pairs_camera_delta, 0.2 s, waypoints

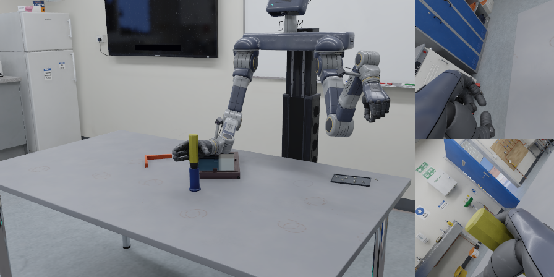R -61 49 1587, -11 25 -96, -99 -7 9, 96, tips 15 -12 123, 21 104 125, 4 107 125, -12 107 122, -28 105 102. L 562 -54 1486, 2 97 24, 1 -25 97, 2, tips 17 -35 106, 18 -59 108, 6 -43 74, -10 -40 66, -21 -39 59. Base. Camera 602, -2 -97 -24

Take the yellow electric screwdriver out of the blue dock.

R: position x=+0 y=-1 z=+1 rotation rx=-0.1 ry=+0.0 rz=+0.0 grip=-96 thumb thumb_x=+17 thumb_y=+71 thumb_z=-15 index index_x=+0 index_y=-63 index_z=-57 middle middle_x=+1 middle_y=-67 middle_z=-57 ring ring_x=+3 ring_y=-73 ring_z=-49 little little_x=+6 little_y=-67 little_z=-15 | L: position x=+0 y=+0 z=+0 grip=-1 thumb thumb_x=+0 thumb_y=+0 thumb_z=+0 index index_x=+0 index_y=+1 index_z=-1 middle middle_x=+0 middle_y=+0 middle_z=+0 ring ring_x=+0 ring_y=+0 ring_z=+0 little little_x=+0 little_y=+0 little_z=+0 | base forward=+0 left=+0 turn_left=+0.0
